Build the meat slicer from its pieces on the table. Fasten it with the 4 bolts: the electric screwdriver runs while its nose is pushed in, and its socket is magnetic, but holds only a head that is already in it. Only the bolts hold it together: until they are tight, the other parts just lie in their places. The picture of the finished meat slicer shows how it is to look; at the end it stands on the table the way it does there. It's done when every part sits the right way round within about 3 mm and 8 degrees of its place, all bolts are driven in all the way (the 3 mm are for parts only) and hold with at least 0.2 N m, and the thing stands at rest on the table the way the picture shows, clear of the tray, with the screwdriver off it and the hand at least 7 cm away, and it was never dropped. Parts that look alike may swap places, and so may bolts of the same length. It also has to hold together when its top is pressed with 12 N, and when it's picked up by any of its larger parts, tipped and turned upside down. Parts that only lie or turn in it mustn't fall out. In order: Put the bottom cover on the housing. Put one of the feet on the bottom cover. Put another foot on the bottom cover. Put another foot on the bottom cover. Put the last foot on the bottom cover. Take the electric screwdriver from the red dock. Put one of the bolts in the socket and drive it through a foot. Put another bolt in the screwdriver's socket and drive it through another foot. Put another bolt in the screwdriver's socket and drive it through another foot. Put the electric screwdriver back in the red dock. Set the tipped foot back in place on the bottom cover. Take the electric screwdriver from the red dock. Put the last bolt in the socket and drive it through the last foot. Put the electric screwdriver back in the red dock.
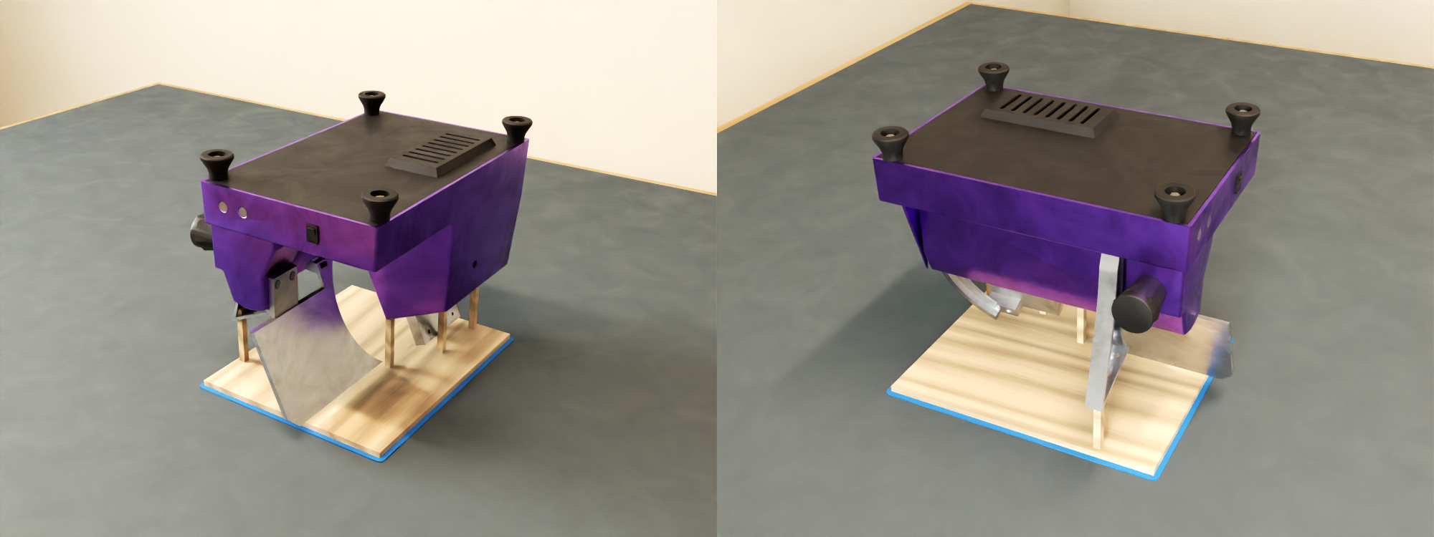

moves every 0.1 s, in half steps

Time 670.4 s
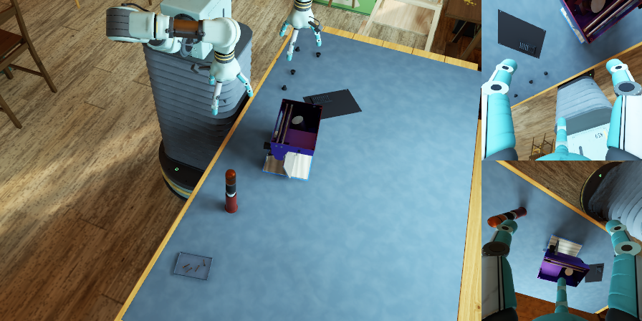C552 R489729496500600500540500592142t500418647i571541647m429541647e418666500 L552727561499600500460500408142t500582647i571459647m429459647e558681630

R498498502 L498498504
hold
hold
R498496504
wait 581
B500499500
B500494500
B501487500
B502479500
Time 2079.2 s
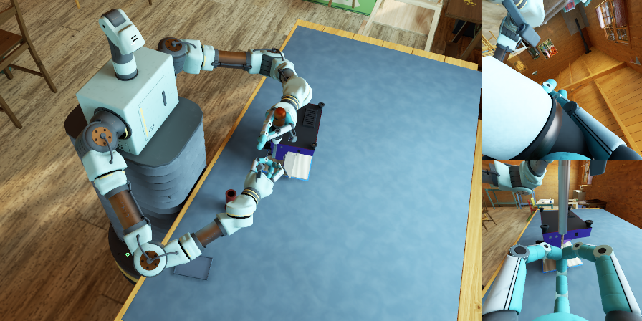C552 R528765453547511588574550454000t500493632i506503632m494504632e438769371 L519718436454498411589501454018t500481641i513488655m488494654e528741553

R498512498 Lt501473475i498514498m499514497
Lt501472474m499514498
Lt501472474
Lt501472473
Lt501471473i498514498m497513498
Lt501471473m498514498
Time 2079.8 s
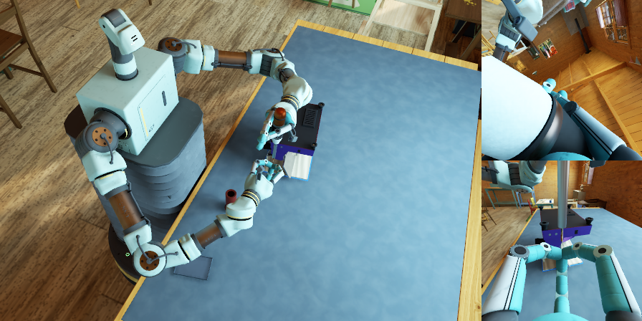C552 R528767453547511588574550454000t500493632i506503632m494504632e437770372 L519718436454498411589501454021t500480640i514487656m485492655e528741553

Lt501474475i498514498
Lt501473474i496515497
Lt501473474
Lt501474476i496515497
Lt501475476
Lt501474476i498514497m501515497
Lt501471473
Lt501471473m501515497
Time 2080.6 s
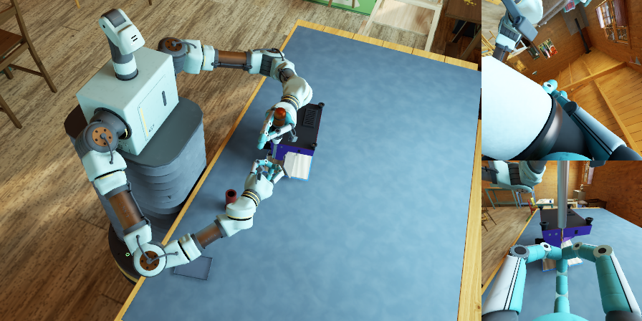C552 R528768453547511588574550454000t500493632i506503632m494504632e437770372 L519718436454498411589501454018t500482642i510489654m485492655e528741553

Lt501470473
Lt501473474i501512499
Lt501471473i502512499
Lt501471473
Lt501473475
Lt501472473
Lt501471473
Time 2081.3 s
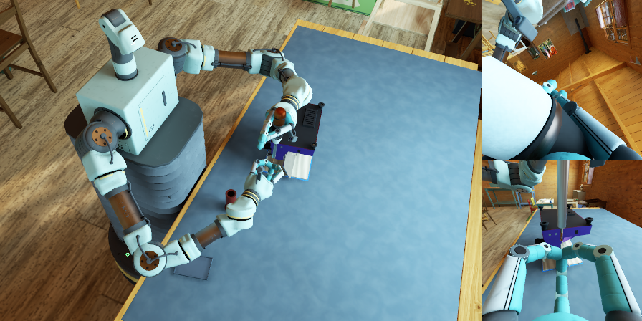C552 R528768453547512588574550454000t500493632i506503632m494504632e437770372 L519718436454498411589501454019t500481641i512488655m485492655e528741553

Lt501470472
Lt501473474i501512499m499514498
Lt501473474
Lt501473475i501512499
Lt501474476
Lt501473475m501516497
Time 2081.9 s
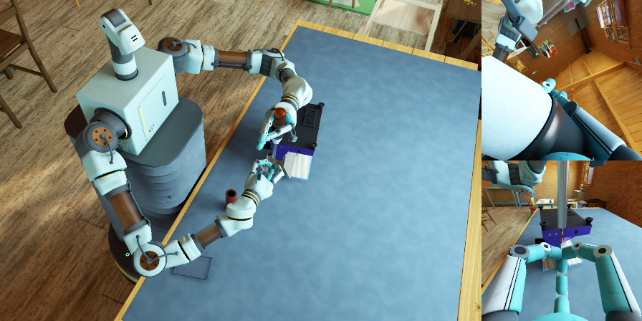C552 R528768453547512588574550454000t500493632i506503632m494504632e437770372 L519718436454498411589501454020t500485644i514487656m483491656e528741553

Lt501469473i498514498
Lt501467471m502516497
Lt501468471
Lt501468471m502517497
Lt501468471m502517497
Lt501471472m501516497
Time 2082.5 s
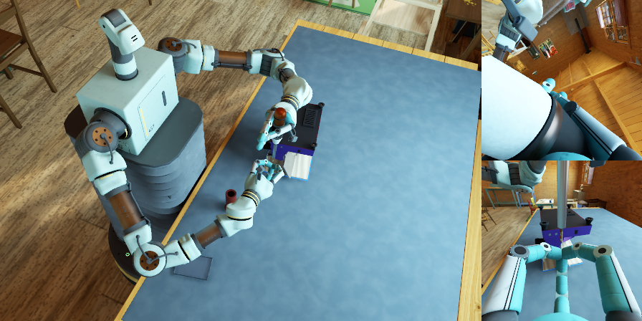C552 R528768453547511588574550454000t500493632i506503632m494504632e437770372 L519718436454498411589501454025t500480640i515487656m481490657e528741553

Lt501472472
Lt501471472i497515497m505518496
Lt501473474m506519496
Lt501474474i497515497m507519495
Lt501473474m507519495
Lt501473474m504518496
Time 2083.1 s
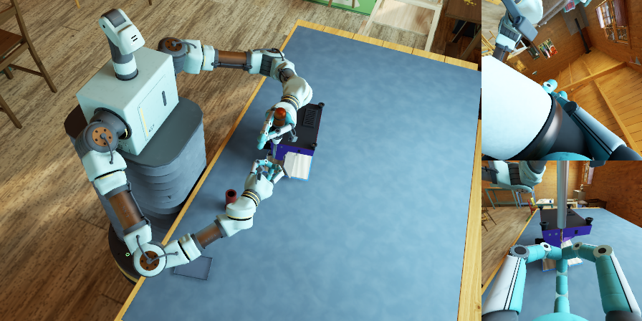C552 R528768453547511588574550454000t500493632i506503632m494504632e437770372 L519718436454498411589501454020t500480640i512488655m485492656e528741553

Lt501473474i499513498m504517495
Lt501471473m503517495
Lt501473474
Lt501471473i500513498
Lt501469472m498514498
Lt501470471
